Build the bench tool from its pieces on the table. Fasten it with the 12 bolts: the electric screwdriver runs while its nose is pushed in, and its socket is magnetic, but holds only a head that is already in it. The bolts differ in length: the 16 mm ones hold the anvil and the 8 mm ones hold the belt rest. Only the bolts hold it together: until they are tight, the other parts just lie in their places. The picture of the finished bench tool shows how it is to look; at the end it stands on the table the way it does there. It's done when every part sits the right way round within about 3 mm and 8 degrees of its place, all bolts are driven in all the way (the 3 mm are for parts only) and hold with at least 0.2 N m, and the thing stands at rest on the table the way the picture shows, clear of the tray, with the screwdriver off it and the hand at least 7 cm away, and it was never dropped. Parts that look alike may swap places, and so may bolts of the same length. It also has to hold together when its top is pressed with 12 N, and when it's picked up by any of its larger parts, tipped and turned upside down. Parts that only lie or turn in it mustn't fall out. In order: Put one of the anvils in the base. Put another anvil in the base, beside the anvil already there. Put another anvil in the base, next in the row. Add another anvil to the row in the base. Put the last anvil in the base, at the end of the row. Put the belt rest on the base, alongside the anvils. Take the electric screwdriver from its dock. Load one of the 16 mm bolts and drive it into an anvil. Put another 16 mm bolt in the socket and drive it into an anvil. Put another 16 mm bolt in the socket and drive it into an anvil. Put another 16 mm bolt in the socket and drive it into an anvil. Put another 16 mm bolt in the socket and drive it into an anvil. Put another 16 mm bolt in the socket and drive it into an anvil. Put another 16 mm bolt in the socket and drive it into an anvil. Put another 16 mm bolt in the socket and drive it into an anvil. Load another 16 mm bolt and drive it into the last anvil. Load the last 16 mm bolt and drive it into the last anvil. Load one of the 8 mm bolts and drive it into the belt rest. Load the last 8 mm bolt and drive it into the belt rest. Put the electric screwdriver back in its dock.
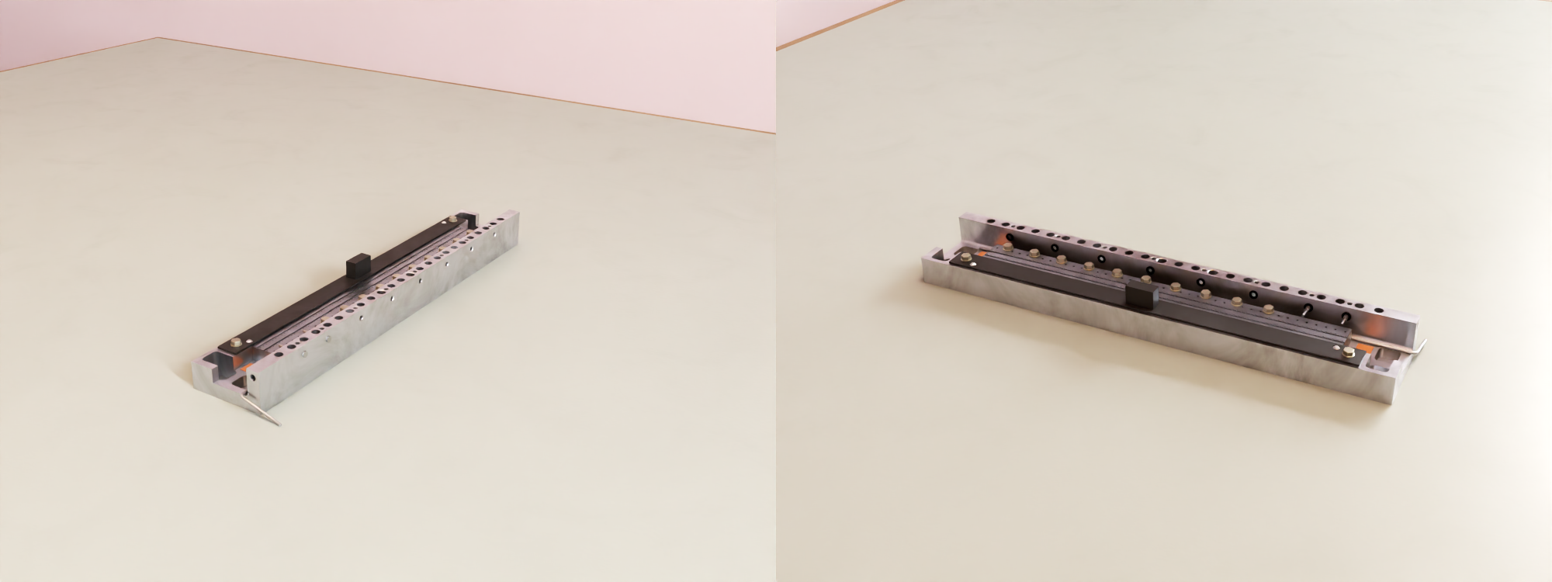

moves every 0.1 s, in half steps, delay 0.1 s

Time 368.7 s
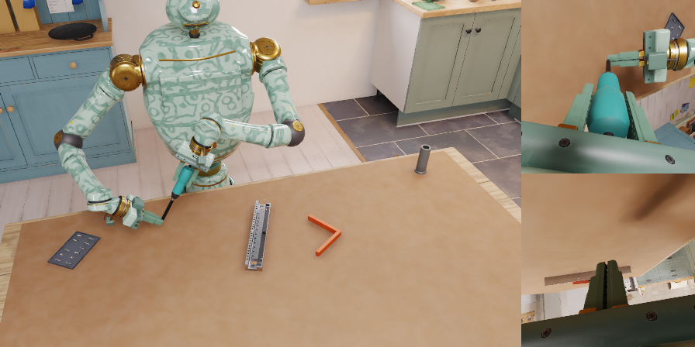C537 R414766541576562519475500597002e333715589 L434729547452587488412453512037e524704581

hold
L498502499
hold
L496502501
L493500502
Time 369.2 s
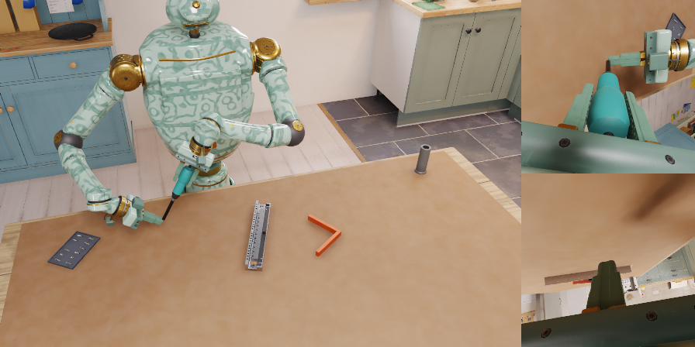C537 R414766541576562519475500597000e333715589 L434729547453587488412454512037e524704580

R506496502 L498498501
R499498502500500500500 L501498502500500500500
hold
hold
R502498501
hold
